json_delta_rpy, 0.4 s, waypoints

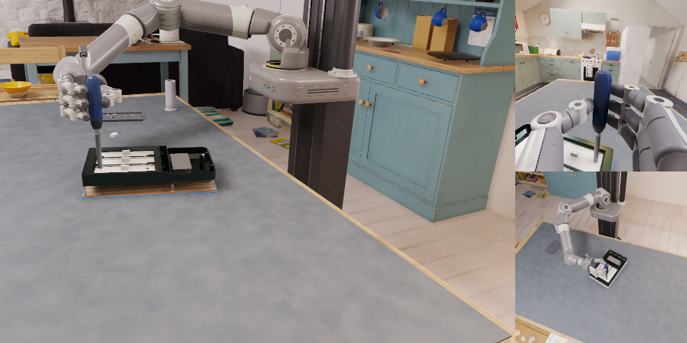R 696 289 215, -6 100 -3, 100 6 3, 21, tips 0 -23 175, 30 22 177, 0 21 177, -30 20 177. Base. Camera 809 1403 490, -40 -84 -37, -91 41 5

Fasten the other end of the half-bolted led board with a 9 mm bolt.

{"arm": {"position": {"x": -0.4, "y": -0.5, "z": -3.1}, "grip": 0.04, "thumb": {"thumb_x": 0.0, "thumb_y": 17.5, "thumb_z": -6.7}, "index": {"index_x": 0.0, "index_y": -9.9, "index_z": -3.6}, "middle": {"middle_x": 0.0, "middle_y": -9.8, "middle_z": -2.9}, "ring": {"ring_x": 0.0, "ring_y": -12.0, "ring_z": -4.7}}}
